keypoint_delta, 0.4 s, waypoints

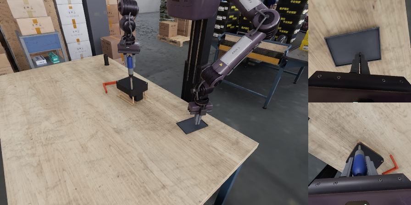R -130 366 926, 0 100 1, -99 0 10, 30. L 236 601 718, -1 100 1, 98 1 19, 2. Base. Camera 1394, 1 55 83, 100 -1 0

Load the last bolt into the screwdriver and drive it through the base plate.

R500507501471499502530500496 L482475537459494545453488535 B500500500
